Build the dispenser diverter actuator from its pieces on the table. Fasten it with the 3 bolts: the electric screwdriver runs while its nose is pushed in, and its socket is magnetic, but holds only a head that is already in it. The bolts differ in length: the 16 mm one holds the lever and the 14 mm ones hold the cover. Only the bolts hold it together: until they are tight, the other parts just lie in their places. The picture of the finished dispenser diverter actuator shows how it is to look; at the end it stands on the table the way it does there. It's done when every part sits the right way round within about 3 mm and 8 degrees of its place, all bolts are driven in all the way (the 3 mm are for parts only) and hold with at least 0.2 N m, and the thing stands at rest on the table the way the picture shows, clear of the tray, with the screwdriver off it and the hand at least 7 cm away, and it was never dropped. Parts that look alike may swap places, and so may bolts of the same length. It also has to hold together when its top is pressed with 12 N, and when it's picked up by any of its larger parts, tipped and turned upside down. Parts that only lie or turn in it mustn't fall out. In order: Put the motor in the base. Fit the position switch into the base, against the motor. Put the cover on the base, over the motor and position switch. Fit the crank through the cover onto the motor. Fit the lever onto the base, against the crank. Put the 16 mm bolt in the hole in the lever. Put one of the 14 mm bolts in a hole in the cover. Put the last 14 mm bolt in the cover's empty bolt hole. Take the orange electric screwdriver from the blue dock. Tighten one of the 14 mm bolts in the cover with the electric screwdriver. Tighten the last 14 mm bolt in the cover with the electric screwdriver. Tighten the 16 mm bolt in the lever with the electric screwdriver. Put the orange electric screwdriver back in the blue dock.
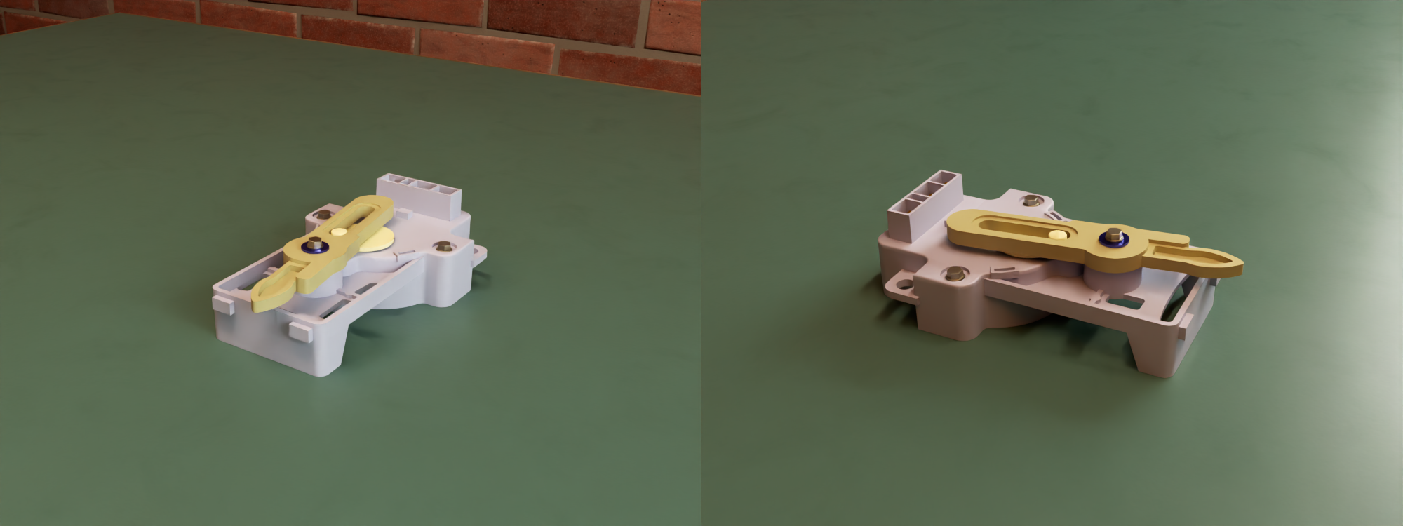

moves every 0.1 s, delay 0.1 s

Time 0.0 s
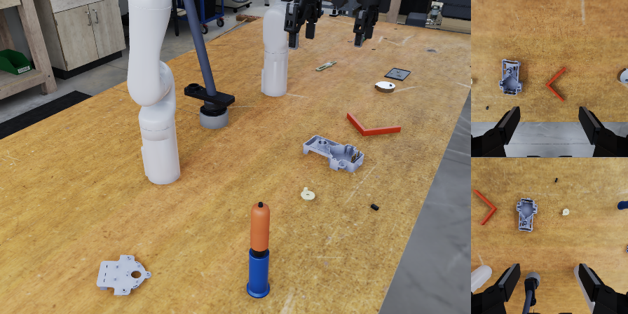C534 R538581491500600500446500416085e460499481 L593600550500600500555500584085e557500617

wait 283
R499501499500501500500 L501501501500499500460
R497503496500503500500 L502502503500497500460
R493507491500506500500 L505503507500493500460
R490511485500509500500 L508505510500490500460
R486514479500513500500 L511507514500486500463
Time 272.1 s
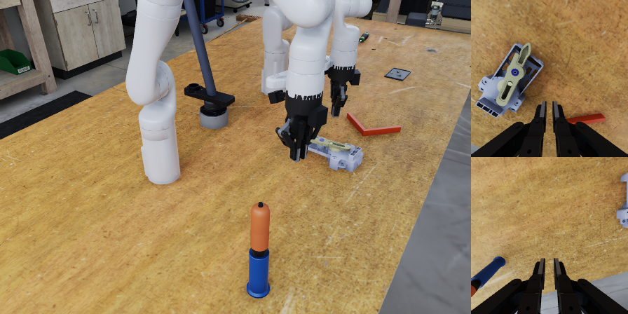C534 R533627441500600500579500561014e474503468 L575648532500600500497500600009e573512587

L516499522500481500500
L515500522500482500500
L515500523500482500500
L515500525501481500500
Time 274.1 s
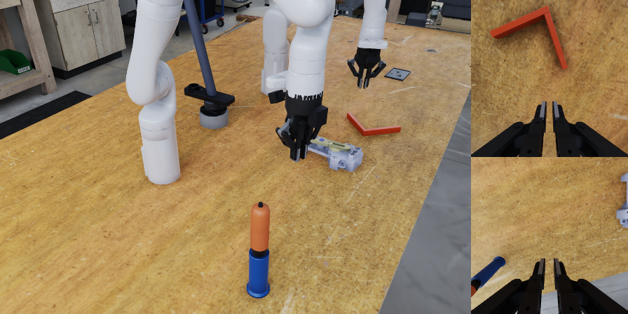C534 R533627441500600500579500561014e474503468 L609648582500600499401500514009e571505610

L515499523500481500500
L516498523500481500500
L515499523500481500500
L515501523501482500500
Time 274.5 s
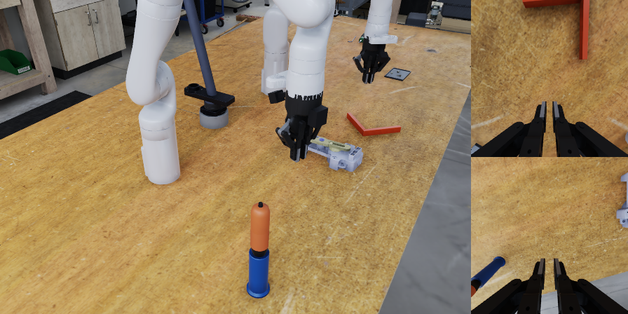C534 R533627441500600500579500561014e474503468 L616647592500600499401499486009e572505612

L515501523501482500500
L515500524500481500500
L515499525500481500500
L516499525500481500500
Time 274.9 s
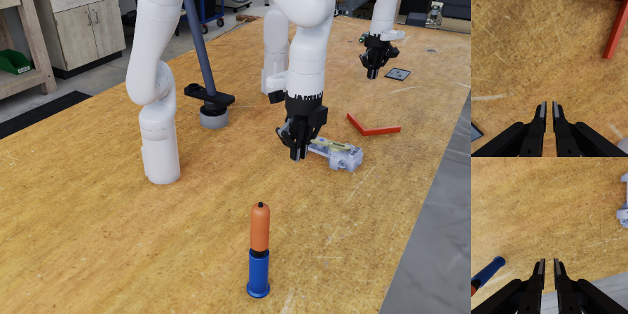C534 R533627441500600500579500561014e474503468 L622648602499600499409499459009e575506614

L517499524500481500500
L515500524500481500500
L514500524500482500500
L515499524500482500500
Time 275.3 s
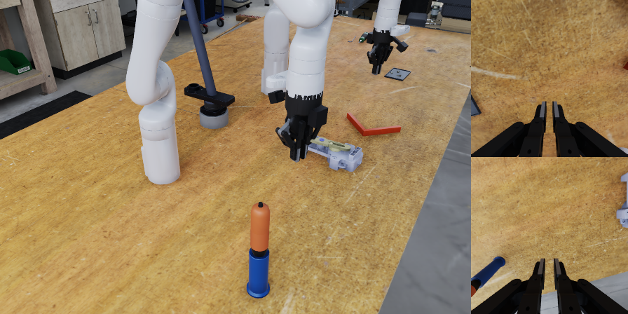C534 R533627441500600500579500561014e474503468 L629647612499600499424499435009e578507616

L515499524501481500500
L515500523501481500500
L516501523500481500500
L516501523500481500500
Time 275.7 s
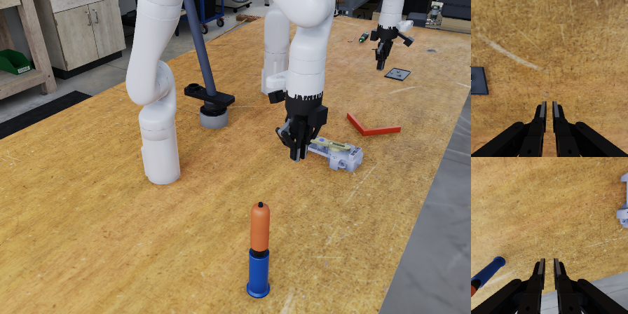C534 R533627441500600500579500561014e474503468 L636647622499600500445499417009e582509617

L516501522500482500500
L515501523500481500500e513507500
L515502524500481500500
L515501524500481499500
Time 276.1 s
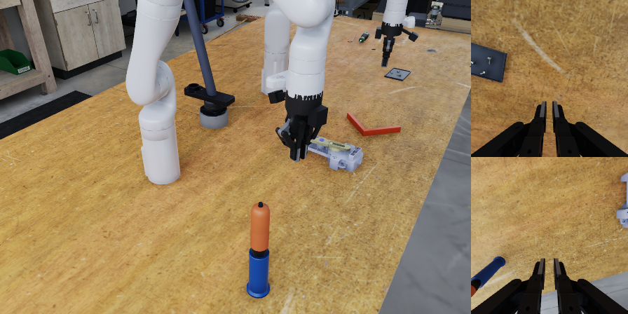C534 R533627441500600499579500561014e474503468 L643648631499600499470499405009e588512618

L515501525501481500500
L515499524500482500500
L516500523500482500500
L516500525500481500500
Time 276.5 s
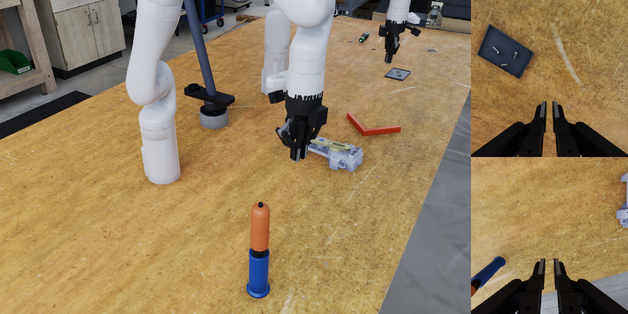C534 R533627441500600499579500561014e474503468 L649648641500600499497499400009e594515620

L516501524500481500500
L516499524500481500500
L516500523500482500500
L514501523501483500500
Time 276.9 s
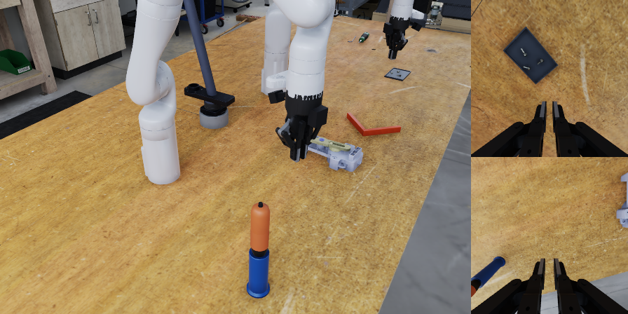C534 R533627441500600499579500561014e474503468 L657647651500600499525499403009e600520622

L512505520500485500500
L510511515500488499500
L506517511500492500500
L504519502500497500500
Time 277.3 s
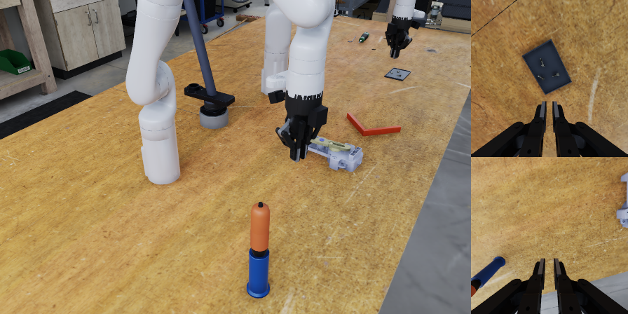C534 R533627441500600499579500561014e474503468 L661651659500600499544499410009e607525625

L502517501
L500513500
L499508501
hold
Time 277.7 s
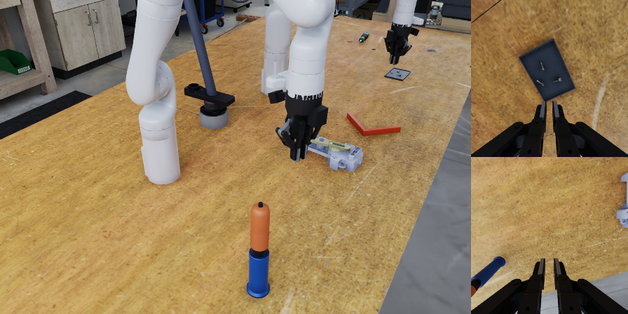C534 R533627441500600500579500561014e474503468 L662657660500600499545500411009e611529626

hold
hold
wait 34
L501500500500499500500
L502501501500498500500
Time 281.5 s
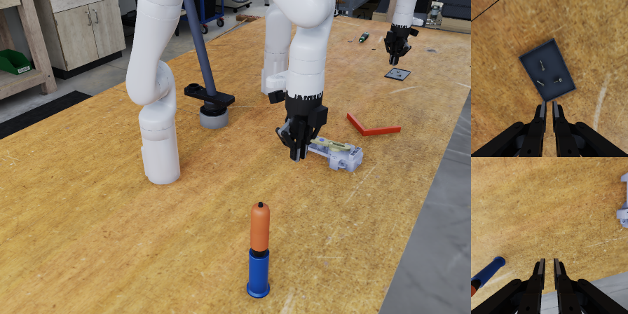C534 R533627441500600500579500561014e474503468 L662658660500600499545500411009e611529626

L504503502500496500500
L507505505500493500500
L510506508500490500500
L513507511500487500500
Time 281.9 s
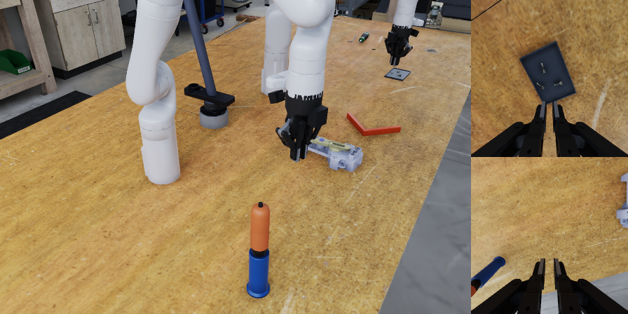C534 R533627441500600500579500561014e474503468 L664659661500600499550500414009e612531626

L514507512500486500500
L513506511500487500500
L511505509500489499500
L507505506500492500500
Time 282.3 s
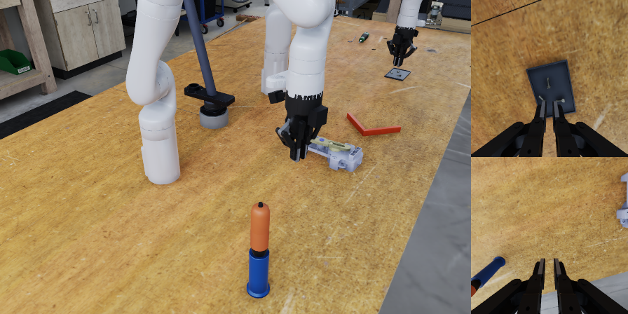C534 R533627441500600499579500561014e474503468 L669661665500600499566500425009e618536627

L504503505501495500500
hold
L501500500
hold
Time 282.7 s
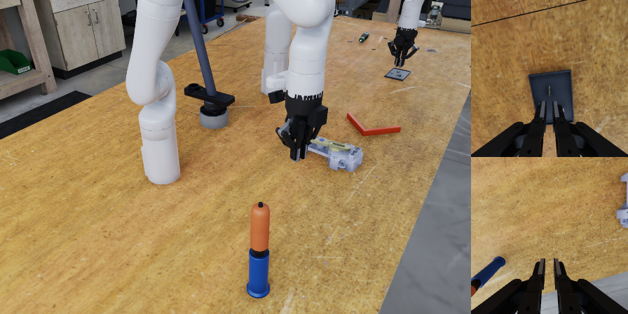C534 R533627441500600499579500561014e474503468 L671663667500600500572500431009e620539627

hold
L500500500
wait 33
L501501501
L502502502
L504503504
L506505506
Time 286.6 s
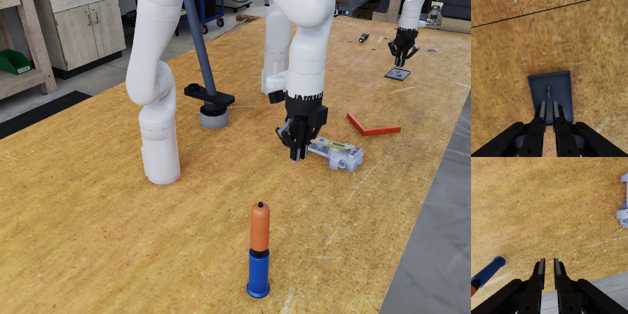C534 R533627441500600500579500561014e474503468 L672663667500600500572500430009e620539628

L507507508
L505509507499501500500
L505509505
L504508504
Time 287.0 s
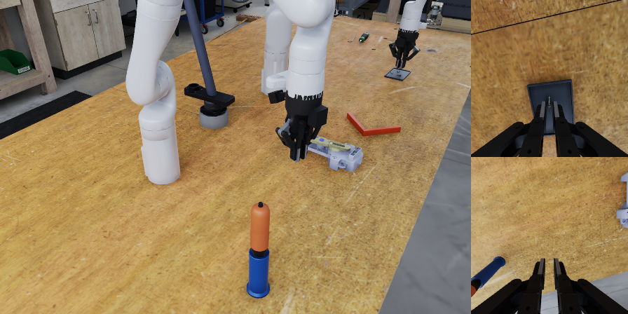C534 R533627441500600500579500561014e474503468 L674666670500600500571500430009e622543630

L502509503
L501507502
L500505501
L500503499
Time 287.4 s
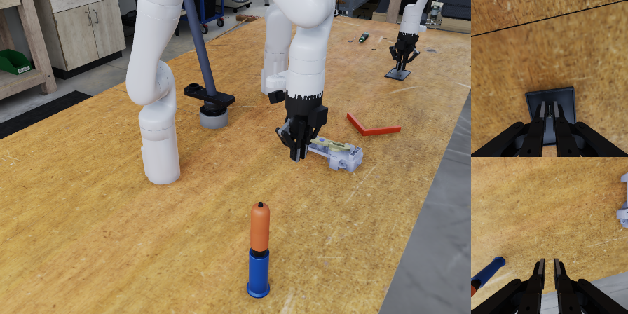C534 R533627441500600500579500561014e474503468 L676669672500600499571500430009e624545632

L500502500
hold
L500500500500500500491
hold
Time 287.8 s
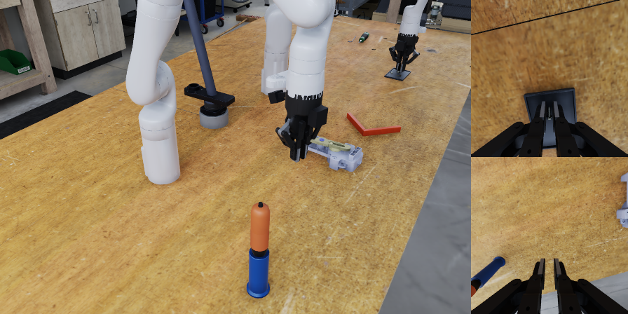C534 R533627441500600500579500561014e474503468 L676670671500600499571499430009e624546632

hold
hold
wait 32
R501500501500501500505 L500499500
R503499505501502499500 L500498500
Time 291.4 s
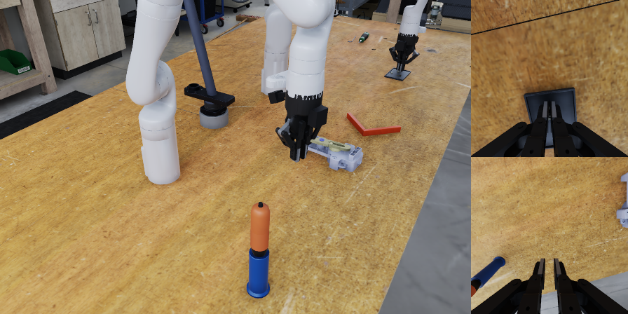C534 R533627441500600500579500561014e474503468 L676670671500600499571499430003e624546632

R507498512502505499500 L501494500
R510496521503508499497 L500488500
R514496529504511498500 L500480499
R518496533506514497500 L498474499e492488493
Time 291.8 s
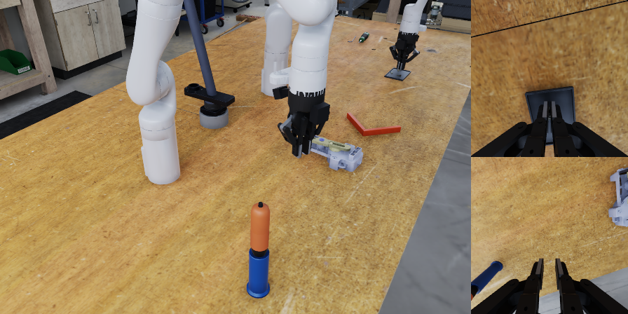C534 R536627446501600502583498555019e474503469 L676668672500600499571499430003e623545632

R520496536507516497500 L497471497
R523495539507516498500 L495472493499499501500
R524495541507516498500 L492476487498499502500
R523494540508517498500 L486484477496499503500
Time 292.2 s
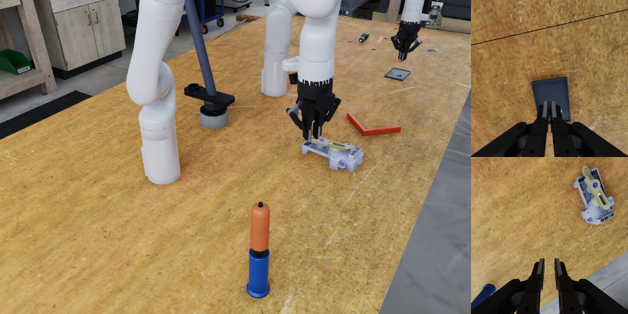C534 R545625461506599510593490535016e476503472 L674656670500600499572499430003e619538629

R522494539508517499500 L480489467495499504500
R521494539508516499500 L476493461494499504500
R522494539508515499500 L474493458493498505500
R522494539509516499500 L475492458493498505500
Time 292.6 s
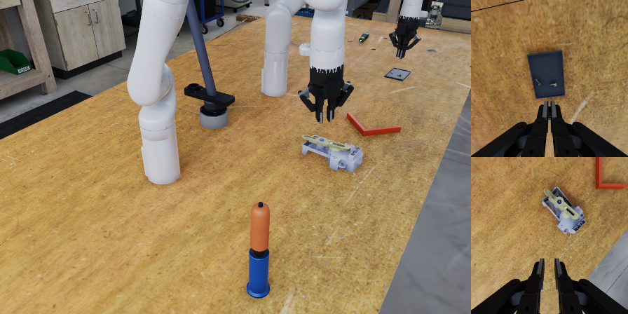C534 R554622478512598518599486510016e479504475 L666651658496600492573498431003e614532625

R522494540509516500500 L476492458493498505500
R521492540509516500500 L477493459493499505500
R521491539509515501500 L477494460493498505500
R520494539510515501500 L477493460493498505500
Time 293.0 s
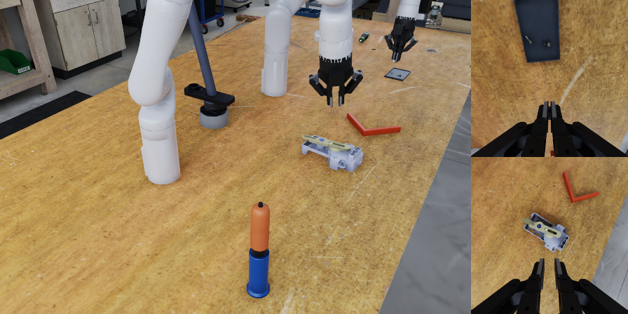C534 R564619494518595527598486485016e482504478 L656647640489598482575496434003e608526620

R521497540510515501500 L476492459493498505500
R523496539510515501500 L475492459493499505500
R524496537510514502500 L474493459493499505500
R522498535509513502500e515506504 L474493459493498505500
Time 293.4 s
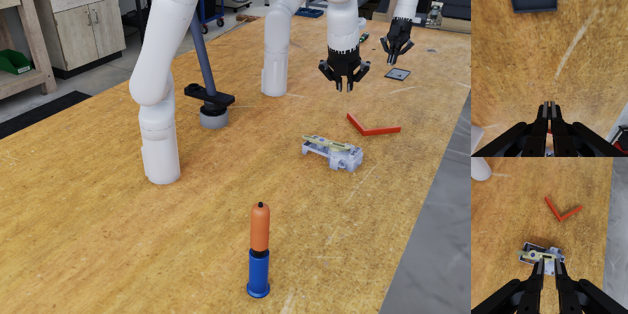C534 R574617511523591535592492462016e487506481 L645644623483595473577495436003e602522617

R518502533507511501500 L475493460493498505500
R515509527505507501500 L475493459493498505500e489493489
R512514519504504500500 L474494458493499505500
R508516513502502500500 L474493459494499505500
